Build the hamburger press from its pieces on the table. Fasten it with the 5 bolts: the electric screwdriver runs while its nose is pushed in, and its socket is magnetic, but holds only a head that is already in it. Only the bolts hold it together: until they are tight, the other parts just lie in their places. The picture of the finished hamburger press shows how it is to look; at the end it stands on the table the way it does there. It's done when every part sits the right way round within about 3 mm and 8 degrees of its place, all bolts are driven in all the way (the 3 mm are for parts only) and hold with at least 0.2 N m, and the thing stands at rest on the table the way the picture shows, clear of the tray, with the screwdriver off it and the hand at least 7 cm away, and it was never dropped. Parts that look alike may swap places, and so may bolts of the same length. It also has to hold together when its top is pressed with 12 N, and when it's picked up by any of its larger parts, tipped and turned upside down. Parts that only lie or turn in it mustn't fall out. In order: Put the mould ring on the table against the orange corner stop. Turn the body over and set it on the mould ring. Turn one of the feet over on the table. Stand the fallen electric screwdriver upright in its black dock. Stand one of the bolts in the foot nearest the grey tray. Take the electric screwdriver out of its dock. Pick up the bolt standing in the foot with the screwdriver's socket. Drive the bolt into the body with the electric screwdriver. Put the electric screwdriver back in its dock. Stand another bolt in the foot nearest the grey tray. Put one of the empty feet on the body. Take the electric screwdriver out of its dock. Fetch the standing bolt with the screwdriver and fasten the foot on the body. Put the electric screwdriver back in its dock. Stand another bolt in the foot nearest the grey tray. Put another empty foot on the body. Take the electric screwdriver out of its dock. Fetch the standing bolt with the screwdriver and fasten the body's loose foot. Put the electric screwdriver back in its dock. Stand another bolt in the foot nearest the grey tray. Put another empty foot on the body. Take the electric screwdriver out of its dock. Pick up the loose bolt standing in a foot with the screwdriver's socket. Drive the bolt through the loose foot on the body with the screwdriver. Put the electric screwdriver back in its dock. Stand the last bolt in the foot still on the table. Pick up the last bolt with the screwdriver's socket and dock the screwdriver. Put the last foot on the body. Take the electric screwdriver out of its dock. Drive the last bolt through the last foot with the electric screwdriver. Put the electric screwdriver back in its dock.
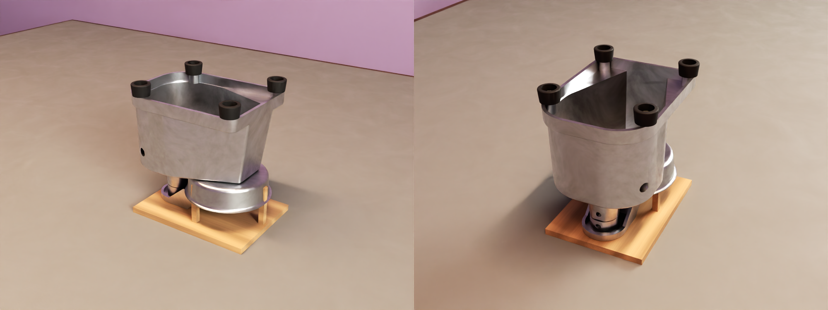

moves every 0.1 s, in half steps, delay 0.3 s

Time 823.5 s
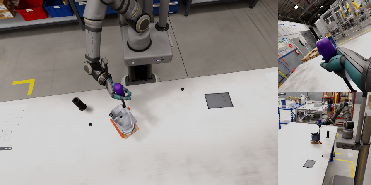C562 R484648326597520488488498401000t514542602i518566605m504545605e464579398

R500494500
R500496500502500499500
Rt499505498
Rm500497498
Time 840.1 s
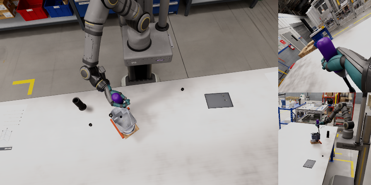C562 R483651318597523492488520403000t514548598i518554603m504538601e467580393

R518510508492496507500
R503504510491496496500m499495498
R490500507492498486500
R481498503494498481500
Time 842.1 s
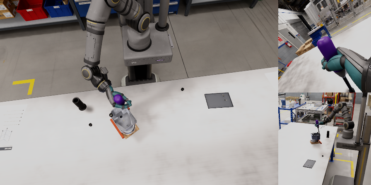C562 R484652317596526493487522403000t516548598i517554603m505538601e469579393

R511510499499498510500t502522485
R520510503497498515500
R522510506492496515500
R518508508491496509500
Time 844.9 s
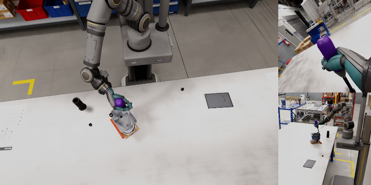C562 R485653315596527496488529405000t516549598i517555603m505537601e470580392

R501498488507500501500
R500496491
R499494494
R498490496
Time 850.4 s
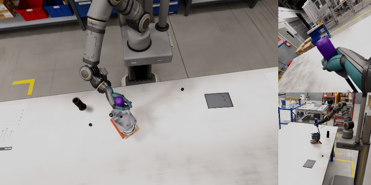C562 R485648314596526494487526404000t515549598i516555603m503538601e471578393

hold
Rm501496498
Rt504521485m501495497
hold
Rm501496498
Ri500489496m499498500
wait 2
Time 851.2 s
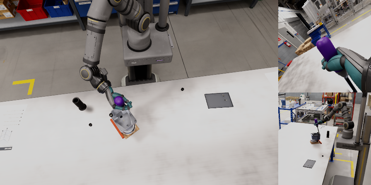C562 R485648314596526494487526404000t516549598i517554604m505537600e471578393

Rm500495497
Rm500494496
Rt504521486
Rm500496498
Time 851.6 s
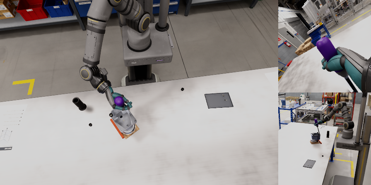C562 R485648314596526494487526404000t515549598i516554603m504539602e471578393

Rm499498499
Rm499498500
hold
Rt503521485m499496498
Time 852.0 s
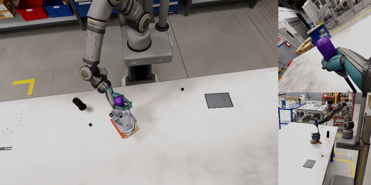C562 R485648314596526494487526404000t517549598i517554603m505538601e471578393

Rm500494497
hold
Rm502494497
hold
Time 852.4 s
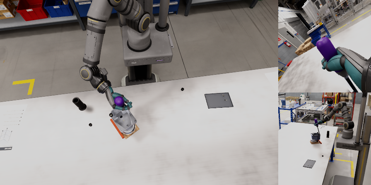C562 R485648314596526494487526404000t515549598i516554603m503539601e471578393

hold
hold
hold
hold
hold
hold
hold
hold
Rt504520486
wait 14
R498490508494498501500t503515492i500494498m501498499
R496480522483498498500t502509496i500499500m501499500
R496466539471500497500t502506498i500501500m501501501
R493456549461500496500t502505498i500503500m500501501
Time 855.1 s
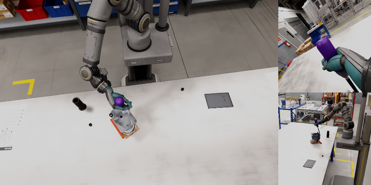C562 R485648314596526494487526404000t515549598i516554603m503537601e471578393

R486448546467502497500t501504499i500503501m500502501
R476448531478502498500t500503499i500503501
R450454520490508499500t500503500i500503501
R420464516495516498500t500503499
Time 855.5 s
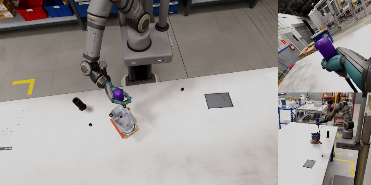C562 R484643320597524491488511401000t516546600i516558604m504540602e471576397

R391478518497524499500
R376490519497528499500m500500501
R372500519497530499500
R372506519497530499500t500504499i500501500
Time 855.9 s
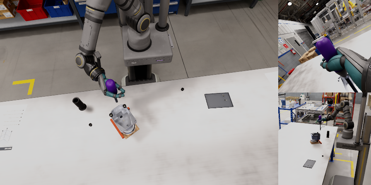C562 R476636323596522484482504402000t515543601i516562605m504542603e472574401

R373510521497530499500t500503499m500499499
R374514523498530501500
R374516523498530501500
R374518520498530501500
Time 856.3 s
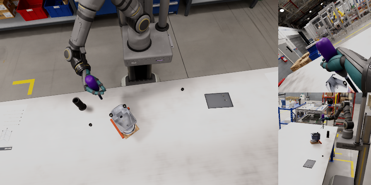C562 R456636326593520468467503406000t515543601i516563605m504543604e467576403

R375522517498528501500
R378526518498528501500
R385534519498524501500
R400540520498520501500
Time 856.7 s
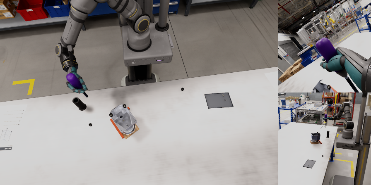C562 R435639329586520453452502412000t515543601i516563605m504543603e460579403

R424544516498514501500
R449544511
R473536505t501504499
hold
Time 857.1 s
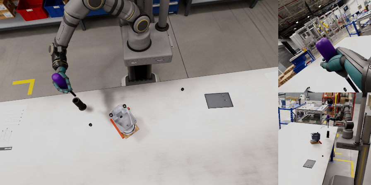C562 R417645332580519443442501419000t515543601i516563605m504543603e452586403

hold
Rt500505498
hold
hold
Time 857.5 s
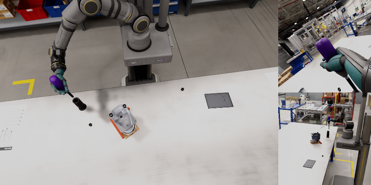C562 R412650333579519441440500420000t515543602i516563605m504543603e447592402

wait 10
Rt500505498
hold
hold
hold
hold
hold
hold
hold
Rm500498499
hold
hold
hold
Rt501505498
hold
hold
hold
R504504498497500499500t500506498
R505514497494500497500
R505530497493500495500
R504546498494500497500i501500500
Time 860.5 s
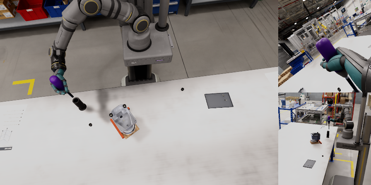C562 R412650333578519441440500420000t515544601i516563605m504543603e447592402

R504560498
R504568498
R504570498
R504568498
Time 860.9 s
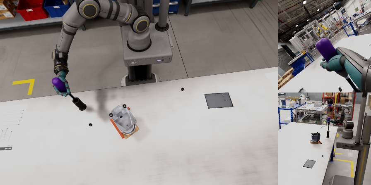C562 R413655333579515440440499420000t515543602i516564605m504543603e445595402

R502562499t501507497
R502556499
R500550500m500499500
R500544500
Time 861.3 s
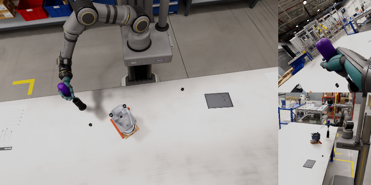C562 R413666333579514440440498420000t515543602i517564605m504543603e441602400

R500538500t500506497
R500532500m500498499
R502526499
R502520499
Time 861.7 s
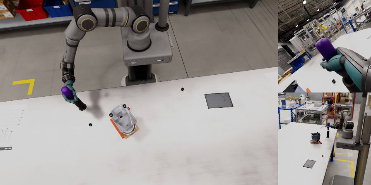C562 R413675333579514440440498420000t515544601i517564605m503543604e438609399

R502514499
R502512499
R502508499
R500504500
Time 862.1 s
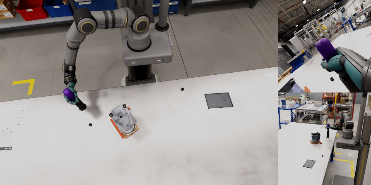C562 R413679333579514440440498420000t515545601i517564605m503543603e437613399

hold
R500500500
hold
hold
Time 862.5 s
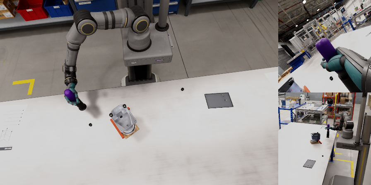C562 R413680333579514440440498420000t515545600i517564605m503543603e436614399

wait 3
R502498499500500500500t500503499m500499500
Rt500499500m500499500
Ri500501500m500501500
Rt500499500i500502500m500502500
Rt500499500i500503500m500503500
Rt500498500i500504500m500504500
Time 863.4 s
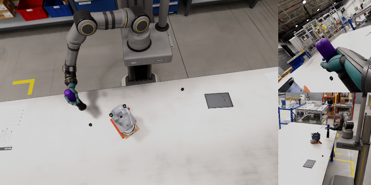C562 R413681333579514440440498420000t515543601i517564605m503543604e436614399

Rt499482502i500509500m500516501
Rt499469502i500514500m500524500
R500500500500500500500t499465502i501517500m500524501
Rt499472501i501515499m500520501
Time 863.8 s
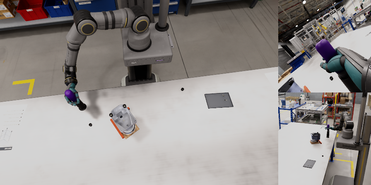C562 R413680333579514440440498420004t514541601i517567605m503546603e436614399

Rt499480501m500516501
hold
Rt500495500
Ri500501500
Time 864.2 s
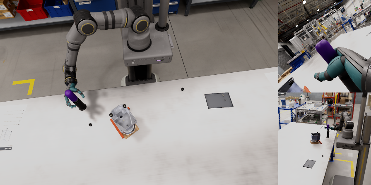C562 R413680333579514440440498420063t513505604i518587605m503574605e436614399

R495500503
R484500513i500499500
R469496523i500498501
R456486533i500497501
R450476534i500497501
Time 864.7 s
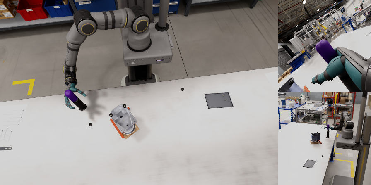C562 R413680333579514440440498420076t513497604i518590604m503582605e436614399

R450470534i500495501
R458468527i500495500
R467472523
R479478516
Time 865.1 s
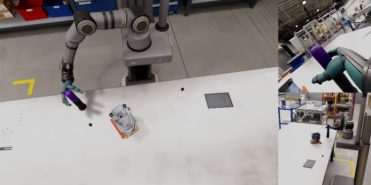C562 R407679337579514440440498420074t513497604i518587605m503582605e435616401

hold
R497494504
hold
R500498500
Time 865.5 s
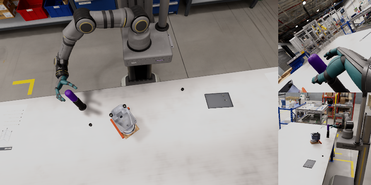C562 R401675342579514440440498420072t513497604i518581605m503582605e434616404

hold
hold
hold
hold
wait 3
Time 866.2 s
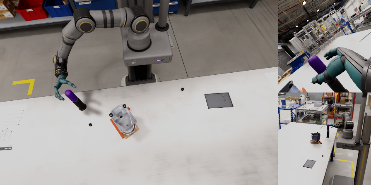C562 R401674342579514440440498420072t513497604i518581605m503582605e434615404

hold
hold
Rt500499500i499502500m500493499
Rt500496500i498504500m500474492
Rt500494499i496506499m501462477
Rt500494499i496505499m502464465
Rt500496499m502479466
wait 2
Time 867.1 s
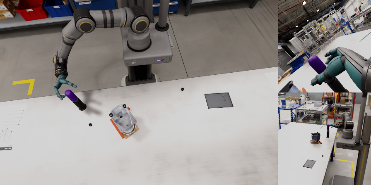C562 R401674342579514440440498420063t513493604i515587605m503550591e434615404

Rm500500497
hold
hold
hold
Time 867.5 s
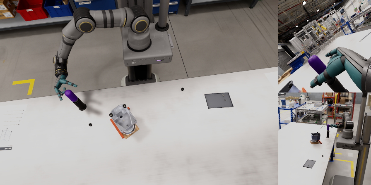C562 R401674342579514440440498420060t513490603i513589604m505537563e434615404

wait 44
R492496507
R481490519t500505501i500499500
R467484531t500509499i500493501
R457476539t500513495i500489497
R472464529t500513488i500486490
R498450517501498502500t500511488i500487487
R541438505503490505500t500511491i500490490
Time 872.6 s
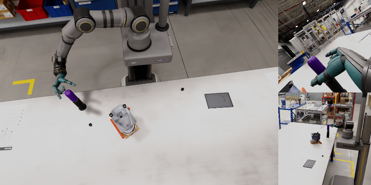C562 R398673345579514440440498420055t513494604i513586604m505537563e433616405

R581432502508480511500t501511496i501490495
R608438498510470515500t501509498i501490499
R623450497512462518500t501511499i501489500
R633460494511458521500t501509500
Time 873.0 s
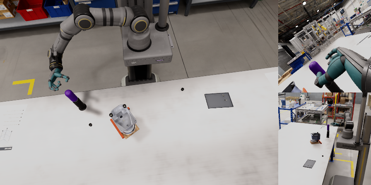C562 R396666349579515441440498420030t513510592i513568593m505537563e434612407

R638466494511456524500t501506500i501495500
R640472495510454527500t501504500i501496500
R639478496508454527500t499497499i501494498m500500499
R637484497507454526500t500506496i502486493m500500497
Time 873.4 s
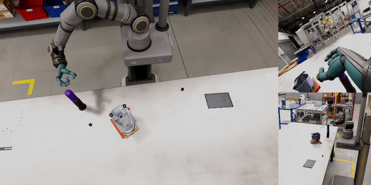C562 R414658349586525456455499411012t514522591i514557592m505537563e442596405

R634488496505454527500t502515491i504481488
R634492496505454527500t502517491m500500497
R635494493503454526500t500496503i498510506m500500502
R635498493501454527500t499494503m500500502
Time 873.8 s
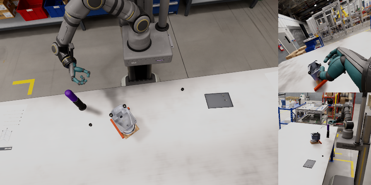C562 R436654349589539479478498403006t514525590i515549590m505537561e453585403

R635500493499456528500t499494504
R633504494496456527500m500500502
R632506497496456527500t500499501m500500501
R632508497494456526500i500501500
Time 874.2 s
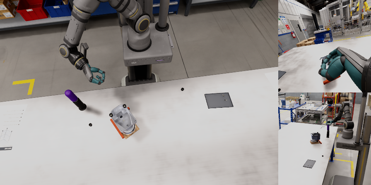C562 R457653348585552501502499400000t515529588i516548590m505537561e464577402

R633510498494456526500
R635512497491456525500
R636514499490456524500
R636516499487456523500
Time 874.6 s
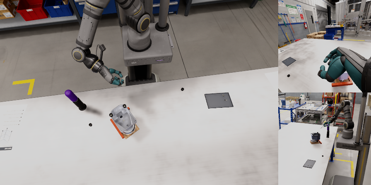C562 R478654348574565519526499404005t515527590i515552592m505537562e474572404

R636518499487458523500
R636522499485458522500
R638524498485458522500
R640526497482458521500
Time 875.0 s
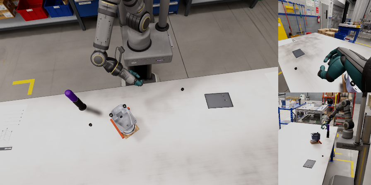C562 R499657348558575532549499413006t515526590i515553592m505537562e483570405

R641526496481458519500
R640530499480458518500
R641532501479458516500
R641536504478458514500
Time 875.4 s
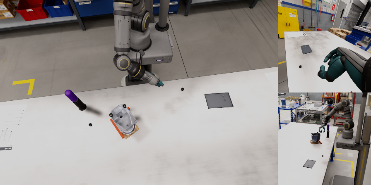C562 R520661348540584537568500427006t515526590i515553592m505537562e488569404

R639540504477458512500
R637542505476458511500
R639544504476458511500
R636546504475460509500
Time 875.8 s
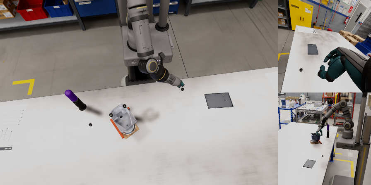C562 R542666347522591535584501445006t515526590i515553592m505537562e492571398

R636550504477462508500
R631554502476462506500
R628558501477464503500
R624562499476464502500
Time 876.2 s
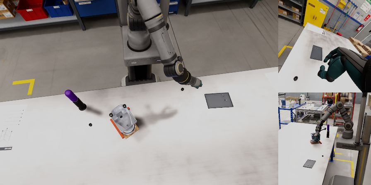C562 R564673348509596527594501466006t515526590i515553592m505537562e499576388

R622564498476466502500
R619568497478468501500
R618572500479470500500
R616578501482474501500
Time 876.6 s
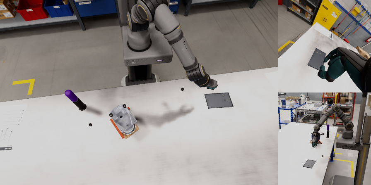C562 R585682348501599516599501486006t515526590i515553592m505537562e511586379

R615584502484476500500
R601584502488482499500
R584582500
R556574499495496498500
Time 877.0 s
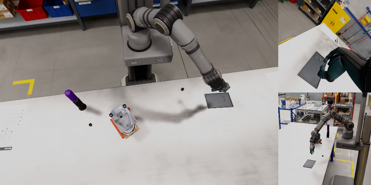C562 R605693348499600505600501504006t515526590i515553592m505537562e526599376

R536566499
R517548498
hold
hold
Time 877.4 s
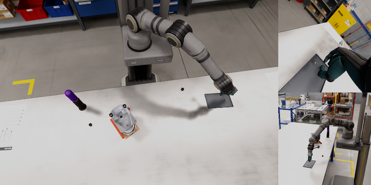C562 R620706348499600500599501512006t515526590i515553592m505537562e538616377

hold
hold
hold
hold
